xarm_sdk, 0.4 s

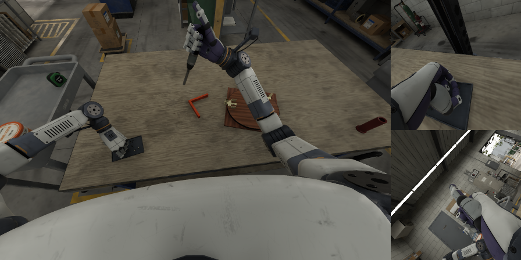R 531 -36 422, -52 77 37, 85 44 29, 0, tips 67 95 79, 22 38 70, 6 33 62, -11 31 61, -28 39 70. L 369 324 12, -18 15 -97, 69 72 -2, 0, tips 18 -40 106, 19 -53 108, 7 -44 66, -10 -42 59, -21 -41 53. Base. Camera 116 -9 609, 49 -6 -87, -13 -99 0
right.set_servo_cartesian([530.6, -35.9, 421.8, 38.0, -61.7, -97.2])
right.set_gripper_position(0)
right.move_thumb(66.9, 94.6, 79.3)
right.move_index(21.9, 37.9, 69.6)
right.move_middle(5.7, 32.8, 62.5)
right.move_ring(-10.9, 30.8, 61.3)
right.move_little(-27.7, 39.3, 70.2)
left.set_servo_cartesian([368.8, 324.1, 12.1, -178.8, -13.5, 135.7])
left.set_gripper_position(0)
left.move_thumb(17.7, -40.1, 106.2)
left.move_index(18.9, -52.9, 107.9)
left.move_middle(6.9, -43.9, 66.4)
left.move_ring(-9.6, -41.5, 58.5)
left.move_little(-21.2, -40.7, 53.3)
base.move(0.0, 0.0, 0.0)

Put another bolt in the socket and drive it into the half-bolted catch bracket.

right.set_servo_cartesian([529.9, -35.9, 422.6, 38.5, -61.8, -97.6])
right.move_thumb(63.8, 96.0, 79.7)
right.move_index(22.1, 39.0, 65.7)
right.move_middle(5.6, 36.0, 57.1)
right.move_ring(-11.9, 33.3, 57.1)
right.move_little(-27.9, 40.3, 67.9)
left.set_servo_cartesian([369.9, 321.9, 45.0, -178.5, -13.9, 136.4])
left.move_thumb(17.6, -43.2, 104.2)
left.move_index(19.3, -49.7, 105.6)
left.move_middle(6.8, -43.9, 66.3)
left.move_ring(-9.7, -41.6, 58.2)
left.move_little(-20.8, -40.7, 53.3)
